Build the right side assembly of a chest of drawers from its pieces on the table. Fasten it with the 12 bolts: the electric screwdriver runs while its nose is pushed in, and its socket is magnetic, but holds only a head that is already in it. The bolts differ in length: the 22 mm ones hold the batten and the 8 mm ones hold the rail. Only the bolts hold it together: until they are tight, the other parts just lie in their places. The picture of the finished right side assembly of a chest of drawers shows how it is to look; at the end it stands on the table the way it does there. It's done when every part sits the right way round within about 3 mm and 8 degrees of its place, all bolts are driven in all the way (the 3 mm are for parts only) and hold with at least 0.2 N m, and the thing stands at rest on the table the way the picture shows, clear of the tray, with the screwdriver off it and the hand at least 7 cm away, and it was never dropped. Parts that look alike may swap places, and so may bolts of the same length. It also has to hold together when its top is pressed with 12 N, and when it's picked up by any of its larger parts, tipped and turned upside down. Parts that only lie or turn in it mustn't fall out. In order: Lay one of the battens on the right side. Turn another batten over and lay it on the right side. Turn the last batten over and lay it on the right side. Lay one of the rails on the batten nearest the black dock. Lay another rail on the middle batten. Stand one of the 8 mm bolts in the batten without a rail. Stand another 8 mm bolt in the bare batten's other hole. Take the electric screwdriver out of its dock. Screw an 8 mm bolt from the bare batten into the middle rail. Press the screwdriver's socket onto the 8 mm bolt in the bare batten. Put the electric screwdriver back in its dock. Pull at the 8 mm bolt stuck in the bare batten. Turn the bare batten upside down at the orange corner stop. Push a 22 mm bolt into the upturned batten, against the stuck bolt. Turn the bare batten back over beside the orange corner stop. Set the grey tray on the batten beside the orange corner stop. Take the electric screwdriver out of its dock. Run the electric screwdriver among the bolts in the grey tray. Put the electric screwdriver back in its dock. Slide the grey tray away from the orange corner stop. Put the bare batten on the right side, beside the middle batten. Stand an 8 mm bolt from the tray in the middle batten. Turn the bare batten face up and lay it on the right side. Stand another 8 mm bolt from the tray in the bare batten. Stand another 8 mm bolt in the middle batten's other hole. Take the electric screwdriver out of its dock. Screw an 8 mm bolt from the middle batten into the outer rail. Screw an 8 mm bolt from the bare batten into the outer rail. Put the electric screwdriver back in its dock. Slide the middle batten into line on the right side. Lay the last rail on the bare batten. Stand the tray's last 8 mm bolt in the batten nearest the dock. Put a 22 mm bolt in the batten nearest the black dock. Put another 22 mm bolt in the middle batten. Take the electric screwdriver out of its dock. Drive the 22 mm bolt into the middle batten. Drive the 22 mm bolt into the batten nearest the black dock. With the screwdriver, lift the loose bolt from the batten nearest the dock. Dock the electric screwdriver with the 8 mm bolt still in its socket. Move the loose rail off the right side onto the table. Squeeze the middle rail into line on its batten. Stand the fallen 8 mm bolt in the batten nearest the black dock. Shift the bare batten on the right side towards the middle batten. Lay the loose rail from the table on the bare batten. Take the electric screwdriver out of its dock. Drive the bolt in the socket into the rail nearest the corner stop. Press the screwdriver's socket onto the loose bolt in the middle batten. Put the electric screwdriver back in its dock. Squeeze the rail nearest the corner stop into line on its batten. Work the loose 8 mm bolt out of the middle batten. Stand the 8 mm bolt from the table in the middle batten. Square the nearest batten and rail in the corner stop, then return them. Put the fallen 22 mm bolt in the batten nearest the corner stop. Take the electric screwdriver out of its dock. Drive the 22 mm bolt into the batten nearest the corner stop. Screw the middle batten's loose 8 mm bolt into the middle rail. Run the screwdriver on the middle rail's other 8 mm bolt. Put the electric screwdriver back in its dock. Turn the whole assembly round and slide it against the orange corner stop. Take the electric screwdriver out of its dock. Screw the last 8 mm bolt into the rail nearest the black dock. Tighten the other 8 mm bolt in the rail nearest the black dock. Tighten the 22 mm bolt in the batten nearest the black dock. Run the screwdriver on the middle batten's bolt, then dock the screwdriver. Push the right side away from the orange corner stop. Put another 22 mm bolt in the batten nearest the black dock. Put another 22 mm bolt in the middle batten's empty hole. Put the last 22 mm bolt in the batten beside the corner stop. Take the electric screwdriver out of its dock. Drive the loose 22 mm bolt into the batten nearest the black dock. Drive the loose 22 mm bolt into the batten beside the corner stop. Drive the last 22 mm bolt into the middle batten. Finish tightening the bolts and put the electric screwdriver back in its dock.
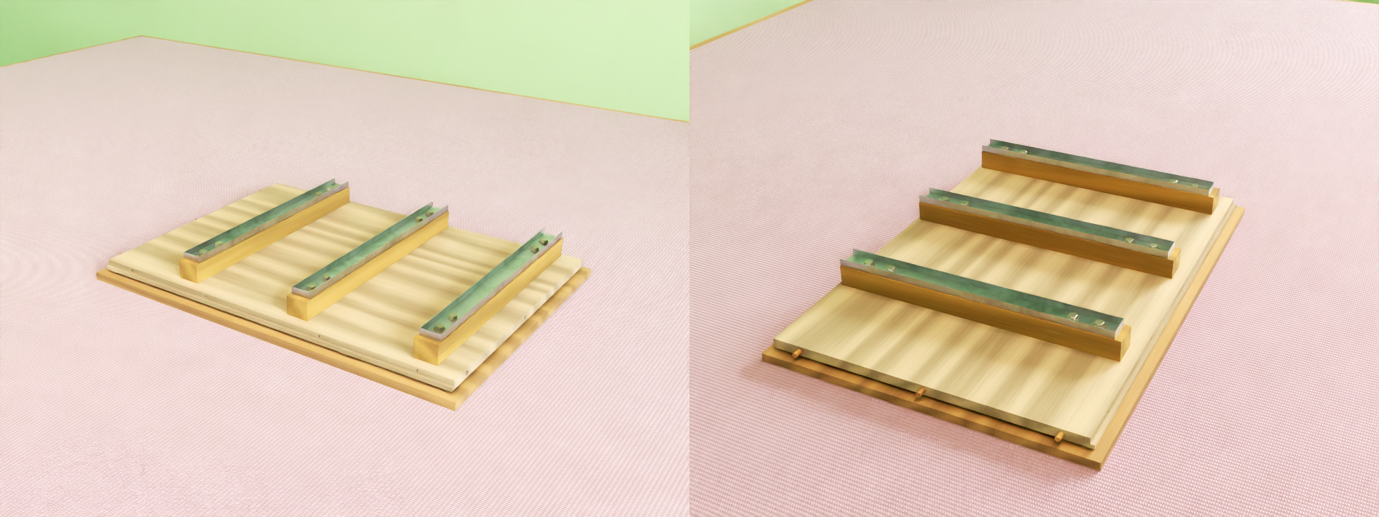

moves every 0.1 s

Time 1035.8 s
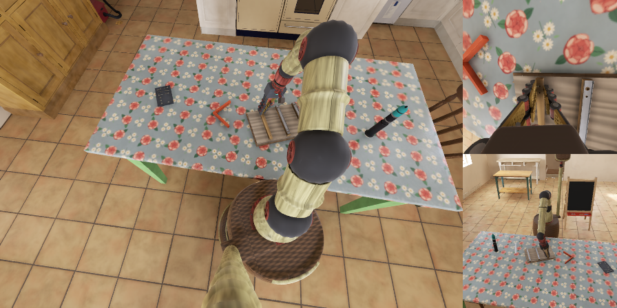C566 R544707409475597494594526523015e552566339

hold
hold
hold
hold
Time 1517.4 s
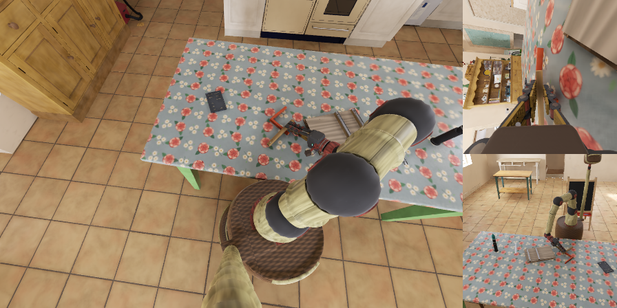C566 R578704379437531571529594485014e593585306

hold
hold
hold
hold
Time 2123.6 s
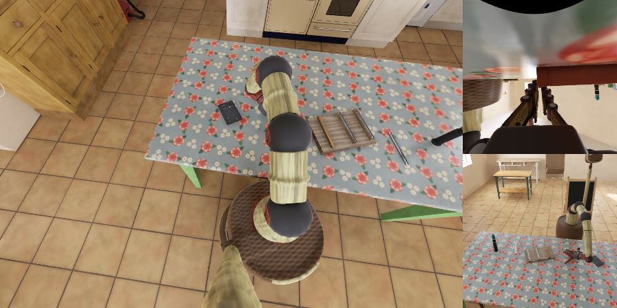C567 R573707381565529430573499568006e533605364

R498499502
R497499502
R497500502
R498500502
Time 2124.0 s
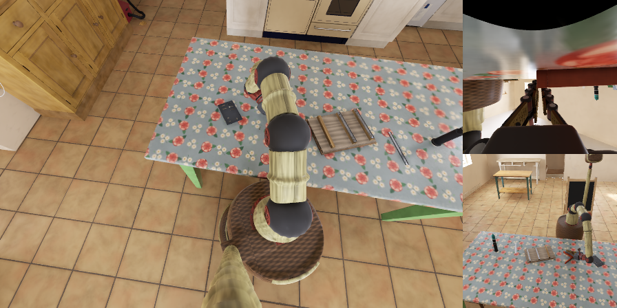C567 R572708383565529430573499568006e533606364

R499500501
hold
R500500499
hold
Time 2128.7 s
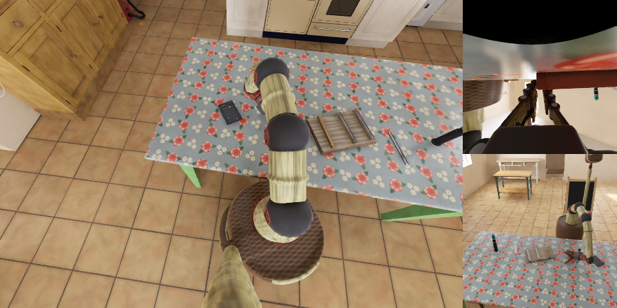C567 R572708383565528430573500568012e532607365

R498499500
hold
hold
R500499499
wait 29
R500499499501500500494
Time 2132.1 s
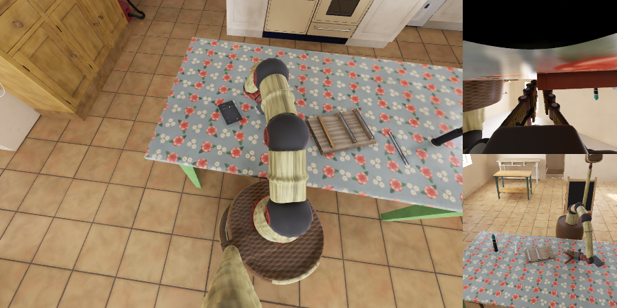C567 R571708384565528430573499568012e532608365

hold
hold
hold
hold
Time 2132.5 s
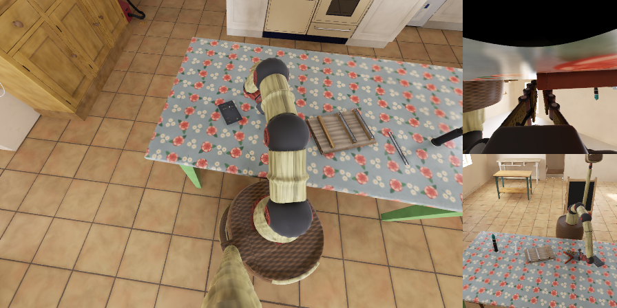C567 R571708384565528430573499568012e532607365

hold
hold
hold
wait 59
R500497499
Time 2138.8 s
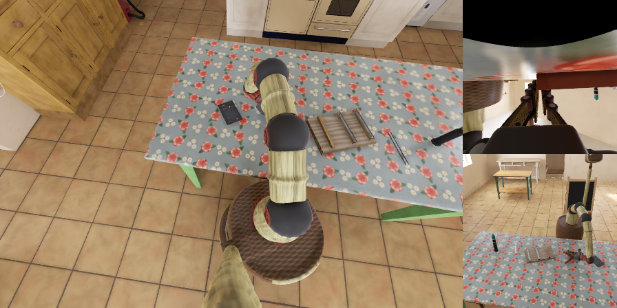C567 R571708384565528430573499568005e532607365

R500494498
R500488498
R500483499
R500478500
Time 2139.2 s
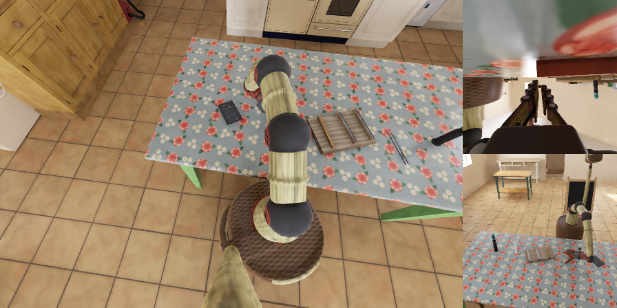C567 R572703383565529430573499568005e532604364

R502474500500501500500
R508474501502502502500
R516477503505503505500
R526482505509505507500
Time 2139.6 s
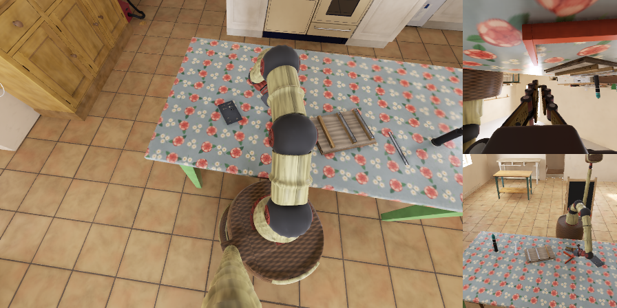C567 R576694385562535430575499566005e536595361

R535488507512506510500
R543493510516508512500
R549496512519509513500
R551498511520509513500
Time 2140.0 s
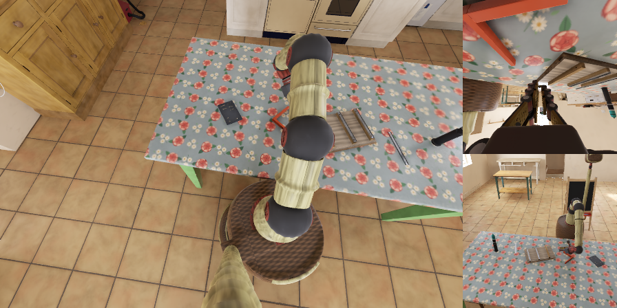C567 R595692390545561435583499556005e551583355

R550499511520509513500
R550498510521509512500
R551498510522509511500
R551499510522509510500
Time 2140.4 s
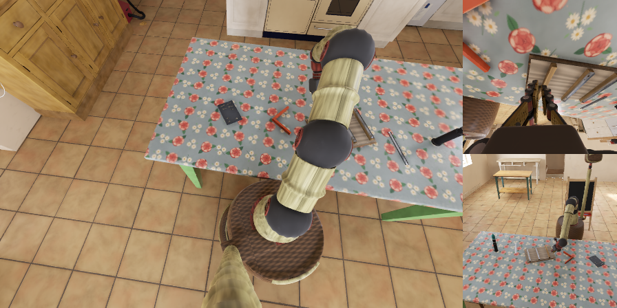C567 R617692395523585452590500543005e569575347

R550500510522509509500
R550500509523509508500
R549499508523509508500
R545500507522508507500
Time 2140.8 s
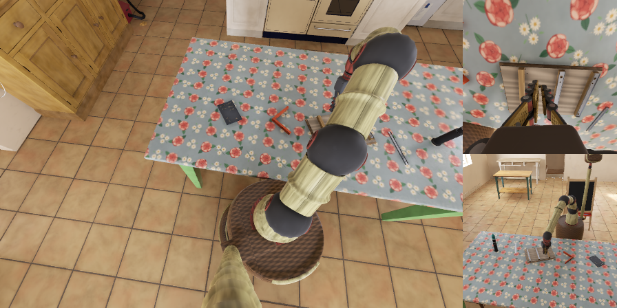C566 R636692399508597476595500532005e584571337

R540503507520507505500
R530507505515506503500
R521510504511504502500
R511513502507502501500
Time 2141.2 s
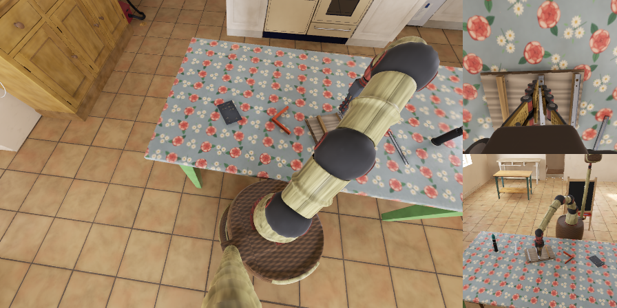C566 R650696402501600499597499523005e593572332

R503512500
R499508498
R499505499
R499503498
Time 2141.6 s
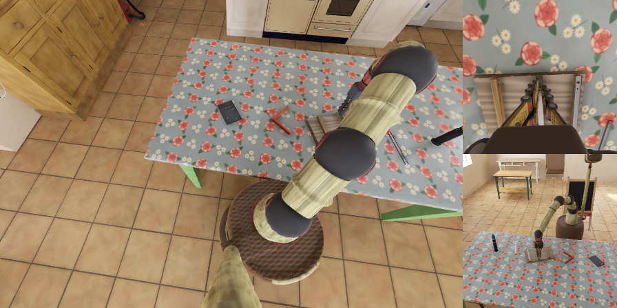C566 R651700402501600500597499522005e595574332

hold
hold
R499498499
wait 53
R499499499
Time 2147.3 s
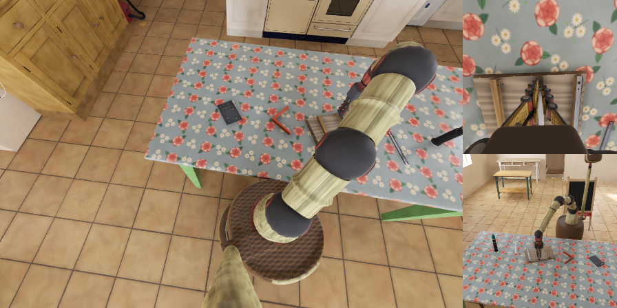C566 R651701402501600500597499522005e595575332

hold
R499500498
R499501498
R499502499
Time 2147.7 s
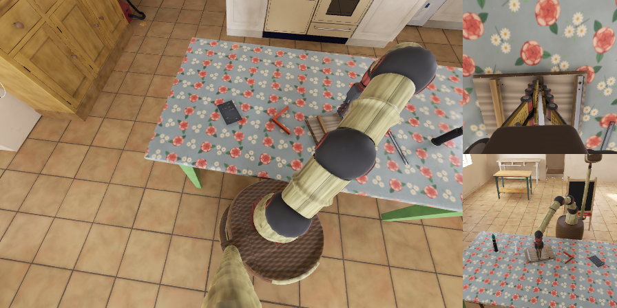C566 R651701402501600500597499522005e595575332

R499502499
R499501499
R500500499
R500500499
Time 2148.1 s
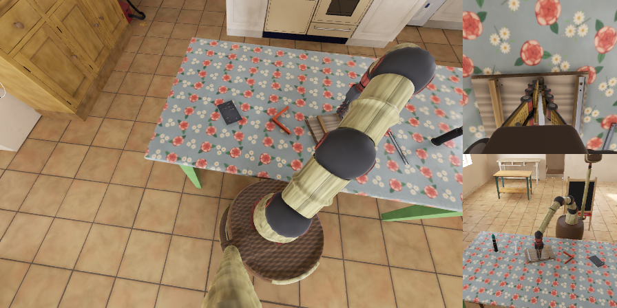C566 R651703402501600500597499522005e595576333

hold
R500498499
hold
hold
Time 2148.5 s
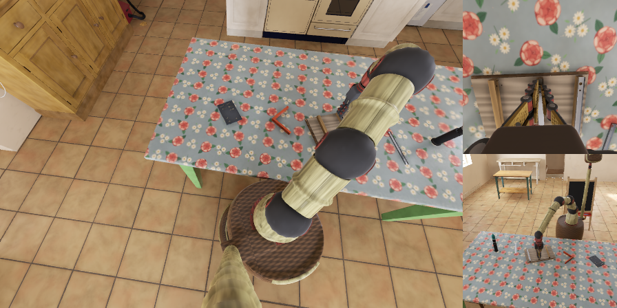C566 R651703402501600500597499522005e596576333

hold
hold
hold
hold
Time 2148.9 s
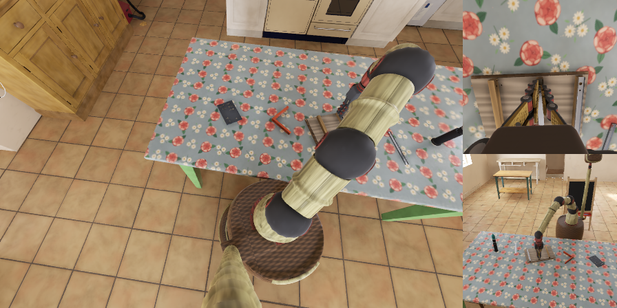C566 R651703402501600500597499522005e596576333

hold
hold
hold
hold
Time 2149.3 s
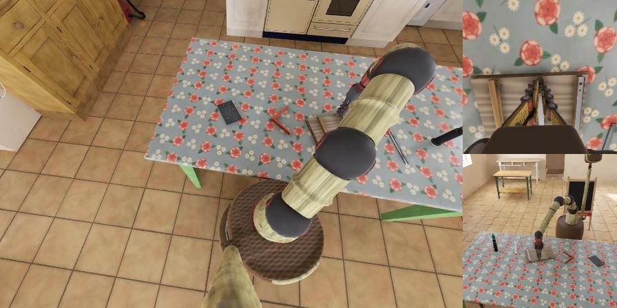C566 R651703402501600500597499522005e596576333

hold
hold
hold
hold
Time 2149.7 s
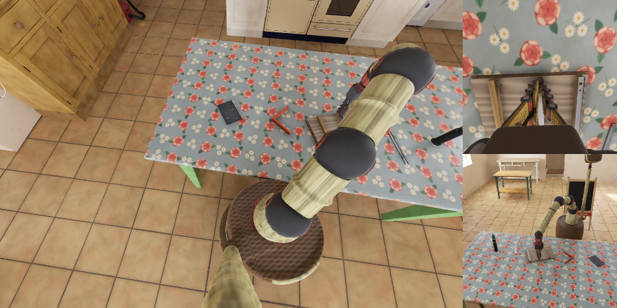C566 R651703402501600500597499522005e595576333

hold
hold
hold
hold
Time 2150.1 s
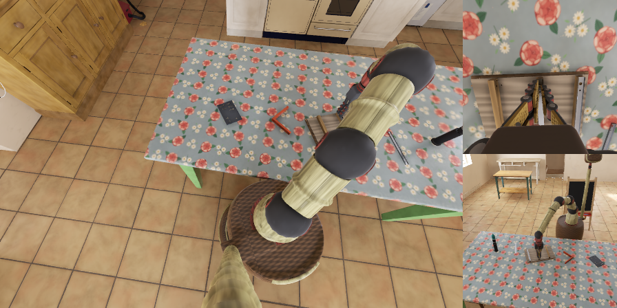C566 R651703402501600500597499522005e595576333

hold
hold
hold
hold
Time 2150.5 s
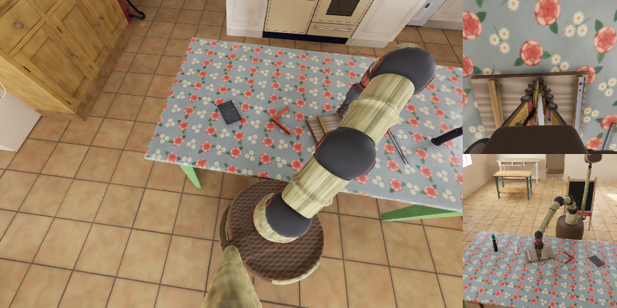C566 R651703402501600500597499522005e595576333

hold
hold
hold
hold
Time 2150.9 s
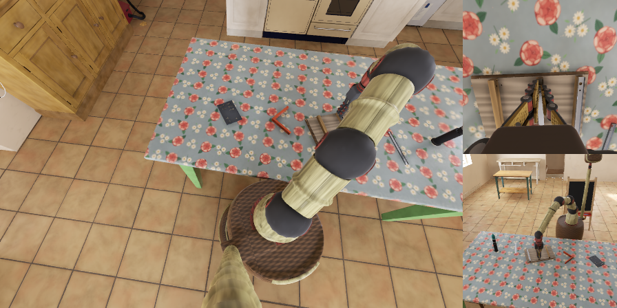C566 R651703402501600500597499522005e595576333

hold
hold
hold
hold
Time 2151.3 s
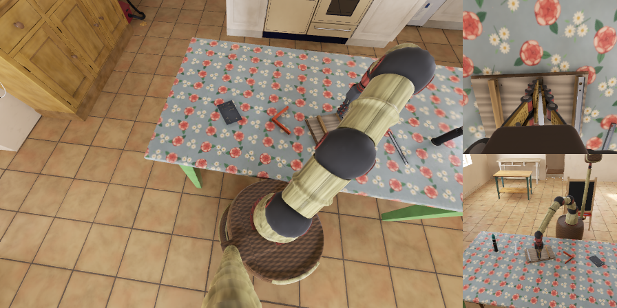C566 R651703402501600500597499522005e595576333

hold
R499498498
hold
hold
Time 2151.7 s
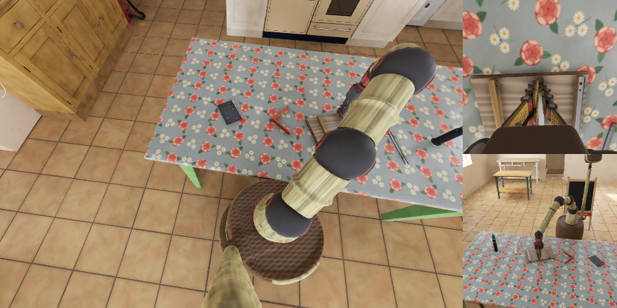C566 R651703402501600500597499522005e595575332

hold
hold
hold
R499499499
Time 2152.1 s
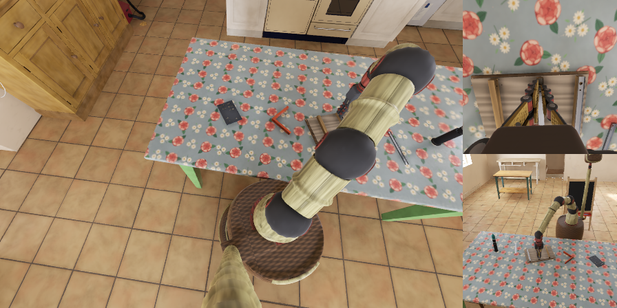C566 R651703402501600500597499522005e595575332

hold
hold
hold
hold
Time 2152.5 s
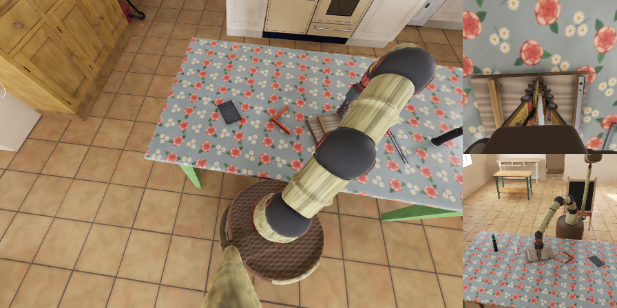C566 R651703402501600500597499522005e595576333

hold
hold
hold
hold
